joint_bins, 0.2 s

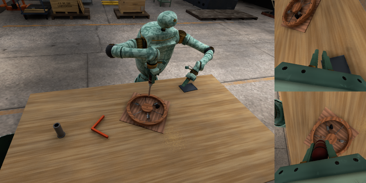R joints 132 68 -103 110 -109 115 -85, 470 -327 994, 0 12 -99, 100 -2 0, 35. L joints 85 42 -86 111 -106 55 -84, 482 29 829, 4 -66 -75, -72 50 -48, 13. Torso joints 211. Base. Camera 1128 -873 1631, -62 41 -66, 50 86 6

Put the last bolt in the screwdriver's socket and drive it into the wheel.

136 146 118 119 114 142 76 57 151 130 110 133 117 156 95 31 128 128 128 128
